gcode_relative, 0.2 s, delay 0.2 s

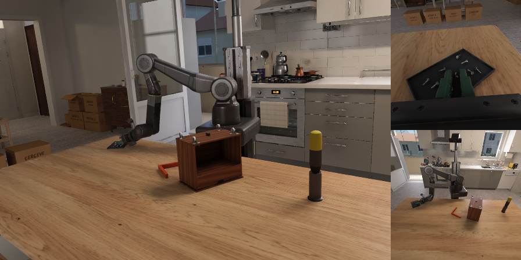R 149 -634 17, -20 -89 -40, -98 22 0, 14. Base. Camera 1608 633 503, -86 -45 -23, -45 89 -7

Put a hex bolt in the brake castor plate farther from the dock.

G91 G1 X0.0 Y0.0 Z0.0 A0.0 B0.0 C0.0 S8.0
